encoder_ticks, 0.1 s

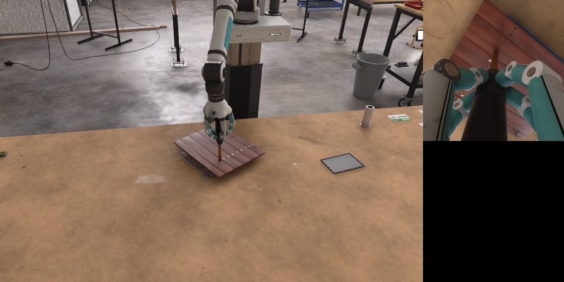R joints 21 62 70 6 48 141, 677 -222 167, 3 7 -100, -97 -23 -4, 25, tips 0 -23 145, 19 -8 143, 13 13 143, -9 18 144, -23 -3 145. Torso joints 822. Base. Camera 1743 -397 864, -82 11 -56, 14 99 0
2292,2756,2843,2112,2598,3654,25,0,-23,145,19,-8,143,13,13,143,-9,18,144,-23,-3,145,822,0,0,2048

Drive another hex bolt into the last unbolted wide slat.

2291,2770,2841,2110,2593,3656,11,0,-1,133,-7,2,126,-5,-7,125,5,-7,125,8,1,125,821,0,0,2048
